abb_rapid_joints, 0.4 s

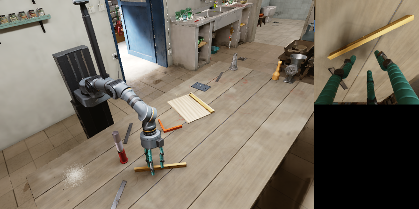R joints 6 -8 69 43 -32 66 13, 795 -62 835, 23 -20 -95, 40 91 -9, 64. Torso joints 721. Base. Camera 1297 -392 1657, -64 50 -58, 67 73 -10
MoveAbsJ [6.3,-7.8,68.9,42.6,-32.1,65.6,13.3], vmax, fine, tool0;
g_MoveTo 64.1;
Set_torso [720.7];
Set_base [0.0,0.0,0.0];

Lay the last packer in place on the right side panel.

MoveAbsJ [4.7,-9.2,70.4,41.3,-35.7,62.7,7.4], vmax, fine, tool0;
Set_base [0.0,0.3,0.0];
